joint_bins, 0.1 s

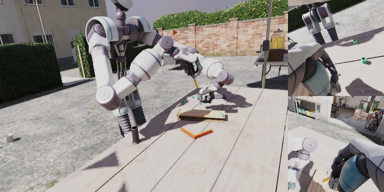R joints 41 30 -38 128 36 -85 55, 555 14 1097, -2 37 -93, 98 18 6, 25, tips 23 36 153, 33 79 153, 8 82 153. L joints 60 37 -75 75 96 -103 -119, 542 244 810, -13 11 -99, 92 37 -8, 0, tips 25 -50 132, 28 -67 134, 9 -55 81. Torso joints 569. Base. Camera 1056 -1065 1352, -61 73 -31, 78 61 -11

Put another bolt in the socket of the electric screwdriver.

128 128 128 128 128 128 128 20 128 128 128 128 128 128 128 128 128 127 128 131 126 131 130 140 0 128 128 128 128 129 128 128 128 128 128 128 128 128
